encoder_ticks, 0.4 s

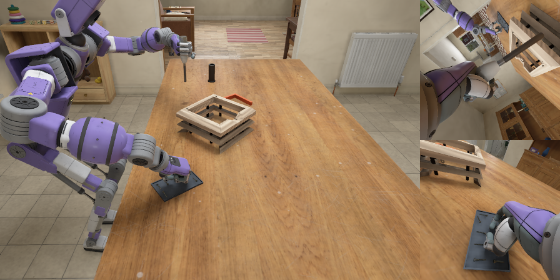R joints 132 80 -118 88 121 -41 -24, 506 -399 19, -13 23 -97, 94 33 -5, 3, tips 18 34 106, 19 60 108, 6 43 74, -10 41 66. L joints 86 62 -41 123 79 -25 -87, 578 116 295, 97 -24 -6, 24 97 5, 0, tips 35 -66 102, 20 -37 69, 6 -36 68, -9 -32 64. Torso joints 305. Base. Camera 604 -1086 638, 2 83 -56, 100 -2 1
3545,2960,709,3050,3425,1577,1775,3,18,34,106,19,60,108,6,43,74,-10,41,66,3024,2756,1585,3452,2951,1764,1060,0,35,-66,102,20,-37,69,6,-36,68,-9,-32,64,305,0,0,2048

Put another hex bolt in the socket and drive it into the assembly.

3521,2961,701,3081,3401,1625,1804,3,18,34,106,19,60,108,6,43,73,-10,41,66,3026,2756,1585,3453,2951,1760,1064,0,33,-69,100,21,-44,57,6,-46,57,-9,-43,51,305,0,0,2048
